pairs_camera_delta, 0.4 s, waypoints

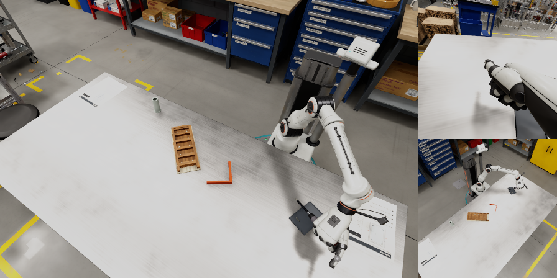R 517 463 959, 26 81 52, -88 42 -22, 0, tips 80 141 111, 31 54 86, 7 51 76, -17 52 67, -40 54 86. Base. Camera 1847, 0 -63 -78

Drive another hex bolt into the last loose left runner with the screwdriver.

position x=-125 y=-91 z=+62 rotation rx=+5.6 ry=+10.1 rz=+4.2 thumb thumb_x=+0 thumb_y=+0 thumb_z=+0 index index_x=+0 index_y=+3 index_z=-2 middle middle_x=+0 middle_y=+3 middle_z=+2 ring ring_x=+0 ring_y=+0 ring_z=-1 little little_x=+0 little_y=+1 little_z=-2 | base forward=+0 left=+0 turn_left=+0.0
